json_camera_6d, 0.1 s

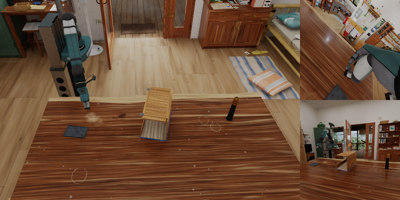R -380 50 1450, 9 80 60, 22 57 -79, 0, tips 18 36 107, 19 58 108, 7 43 74. Base. Camera 1282, 1 -73 -69
{"arm": {"position": [-0.380, 0.050, 1.450], "rotation": [0.973, -0.199, 0.121, 0.215, 0.570, -0.793], "gripper": 0.000, "thumb": [0.018, 0.036, 0.107], "index": [0.019, 0.058, 0.108], "middle": [0.007, 0.043, 0.074]}, "base": [0.000, 0.000, 0.000]}

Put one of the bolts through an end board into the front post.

{"arm": {"position": [-0.380, 0.050, 1.450], "rotation": [0.973, -0.199, 0.121, 0.215, 0.570, -0.793], "gripper": 0.000, "thumb": [0.018, 0.036, 0.107], "index": [0.019, 0.058, 0.108], "middle": [0.007, 0.043, 0.074]}, "base": [-0.054, 0.000, 0.000]}
